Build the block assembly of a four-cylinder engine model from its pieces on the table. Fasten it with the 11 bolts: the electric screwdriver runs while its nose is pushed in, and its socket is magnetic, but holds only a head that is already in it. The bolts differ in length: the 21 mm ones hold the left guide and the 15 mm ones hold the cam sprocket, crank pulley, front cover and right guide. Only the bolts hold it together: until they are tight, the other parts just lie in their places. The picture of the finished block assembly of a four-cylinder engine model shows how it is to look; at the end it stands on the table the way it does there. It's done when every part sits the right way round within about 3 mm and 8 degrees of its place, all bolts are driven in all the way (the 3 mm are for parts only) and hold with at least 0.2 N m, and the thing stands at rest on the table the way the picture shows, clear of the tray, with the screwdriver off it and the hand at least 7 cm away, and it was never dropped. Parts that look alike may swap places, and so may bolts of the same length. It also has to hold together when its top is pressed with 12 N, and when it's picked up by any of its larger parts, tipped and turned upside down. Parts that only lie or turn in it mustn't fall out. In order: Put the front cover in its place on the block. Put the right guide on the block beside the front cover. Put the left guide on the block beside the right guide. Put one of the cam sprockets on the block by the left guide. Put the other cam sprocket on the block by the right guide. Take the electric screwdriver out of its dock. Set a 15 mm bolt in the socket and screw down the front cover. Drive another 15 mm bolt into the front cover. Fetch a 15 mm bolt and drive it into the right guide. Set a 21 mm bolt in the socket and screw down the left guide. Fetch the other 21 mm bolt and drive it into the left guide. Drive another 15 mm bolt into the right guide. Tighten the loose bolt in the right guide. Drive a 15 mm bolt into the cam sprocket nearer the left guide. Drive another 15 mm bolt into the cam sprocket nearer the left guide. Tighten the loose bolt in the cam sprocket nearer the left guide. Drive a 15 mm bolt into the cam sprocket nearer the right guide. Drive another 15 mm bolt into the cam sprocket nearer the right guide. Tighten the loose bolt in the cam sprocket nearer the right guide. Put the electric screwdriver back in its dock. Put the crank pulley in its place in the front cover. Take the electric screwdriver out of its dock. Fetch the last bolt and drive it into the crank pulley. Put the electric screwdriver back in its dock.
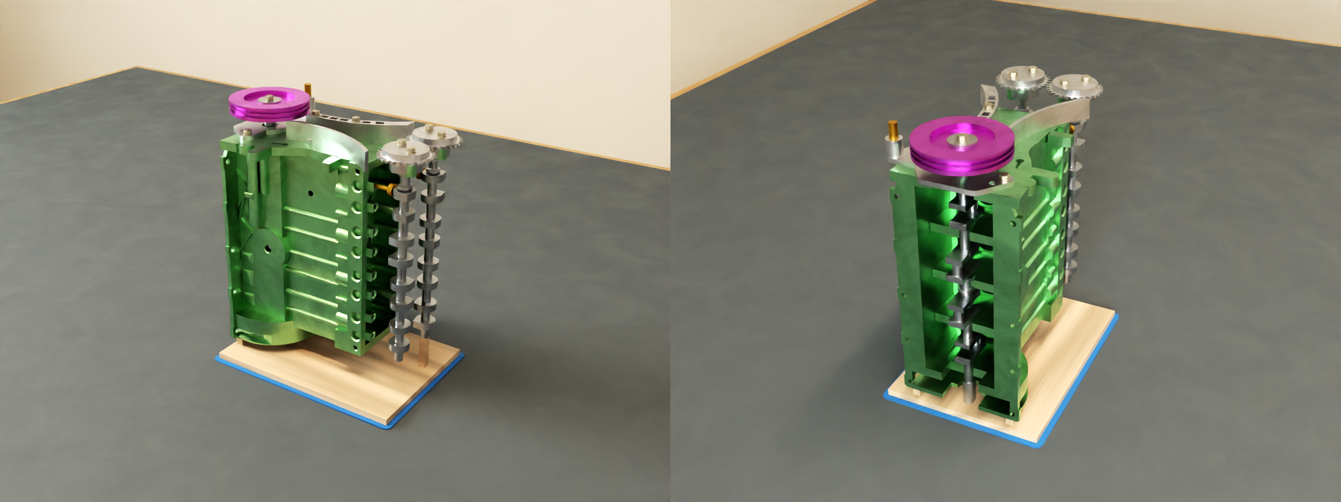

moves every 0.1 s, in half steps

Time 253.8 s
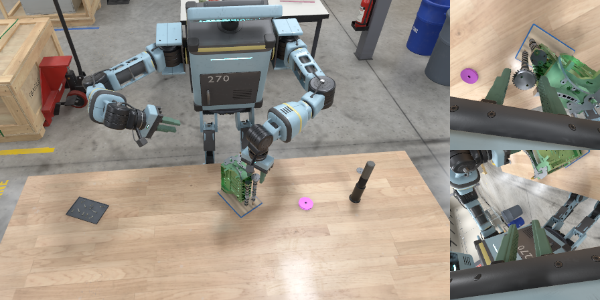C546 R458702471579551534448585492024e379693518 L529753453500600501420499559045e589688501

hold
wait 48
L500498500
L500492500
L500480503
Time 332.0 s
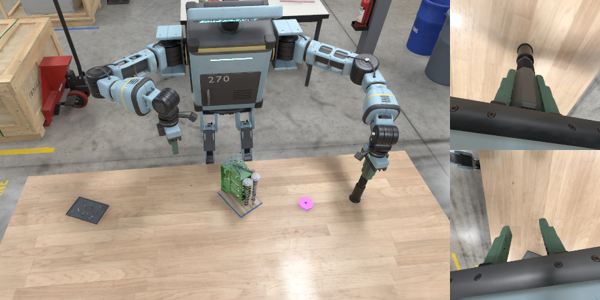C546 R453727468500600499535499406046e387680509 L640759462500600501485500599031e638687537

L499452501
L501440499
L501430499
L501424501
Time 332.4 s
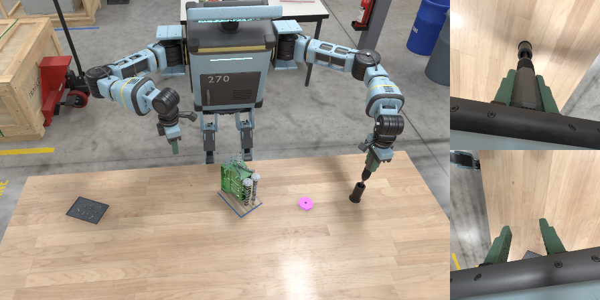C546 R452727468500600499535499406046e387680509 L640746462500600500485500599031e639683539

L499424501
L500434500
L500452500
L500468500
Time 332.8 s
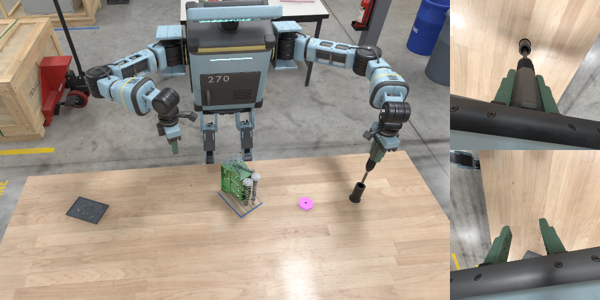C546 R452727468501600499535499406046e387680509 L640734463500600500485500599031e639678540

L500484500
L500492500
hold
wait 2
B500499500
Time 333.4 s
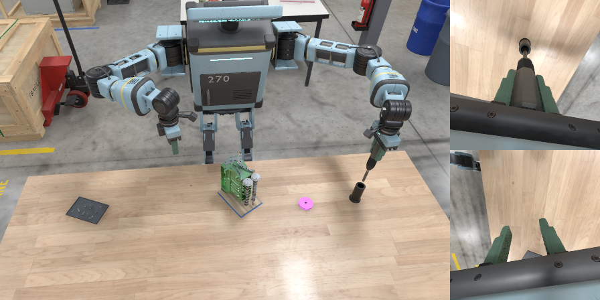C546 R452727468500600499535499406046e387680509 L640732463500600500485500599031e639678540

B500495500
B500490500
B500485500
B500480500
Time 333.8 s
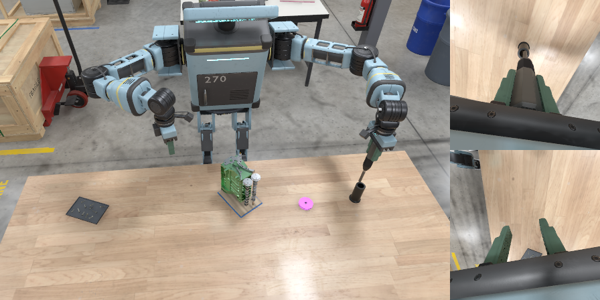C546 R448727468500600499535499406046e383680508 L636732462500600500485500599031e636678539

B500475500
B500471500
B500468500
B500466500
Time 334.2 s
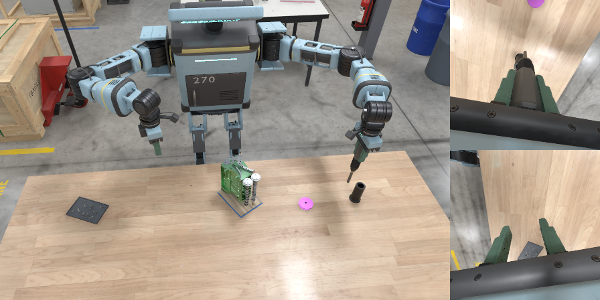C546 R435727467500600499535499406046e371680507 L623732461500600500485500599031e623678538

B500464499
B500463499
B500464500
B500466500
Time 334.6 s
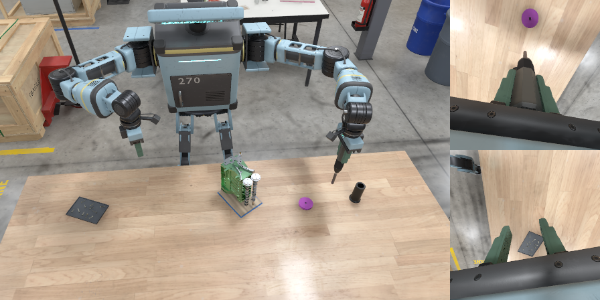C546 R419727465501600499535499406046e355680506 L607732460500600500485500599031e608678537

B500467500
B500470500
B500474500
L500498500 B500478500
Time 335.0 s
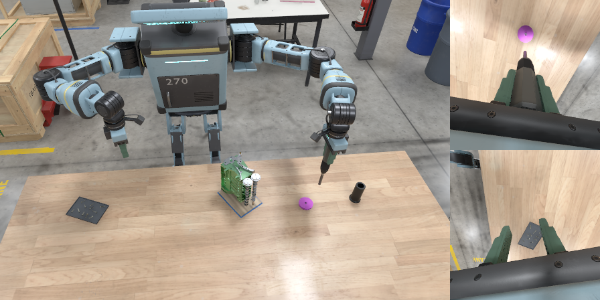C546 R406727464501600499535499406046e342680505 L594732458500600500485500599031e595678536

B500483500
B500488500
B500493500
hold
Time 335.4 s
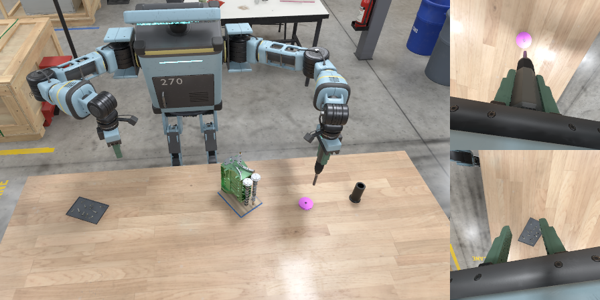C546 R401727464501600499535499406046e336680505 L589732458500600500485500599031e589678535

hold
hold
hold
hold
